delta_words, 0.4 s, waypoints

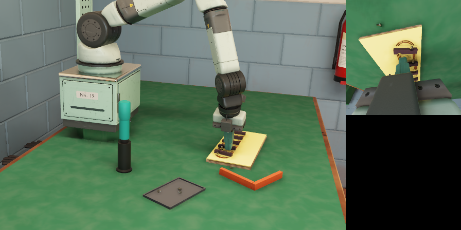R 202 510 1294, 9 97 23, -93 0 36, 0. Camera 552, 1 31 95, 100 -4 0

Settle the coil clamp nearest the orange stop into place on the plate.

R right 4 up 2 near 2 tipaway 0 open 28
